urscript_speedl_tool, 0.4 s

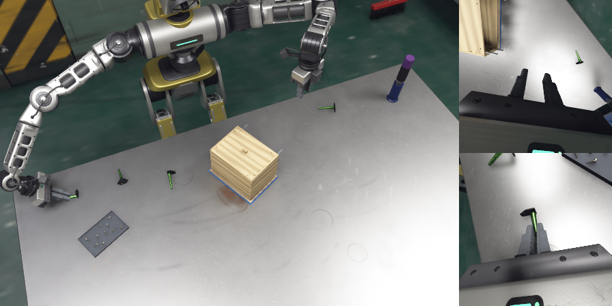R -599 1372 762, 63 77 13, 20 1 -98, 7. L 240 1095 1009, 1 100 0, 68 0 74, 30. Base. Camera 2148, -1 82 57, 100 1 0

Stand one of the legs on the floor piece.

speedl(in_tool([0.061, 0.001, -0.048, 0.03, -0.02, -0.03]), a=5) # right
rq_move(255) # right
speedl(in_tool([0.000, 0.000, -0.009, 0.00, 0.00, 0.00]), a=5) # left
rq_move(186) # left
set_base([0.000, 0.000, 0.000])
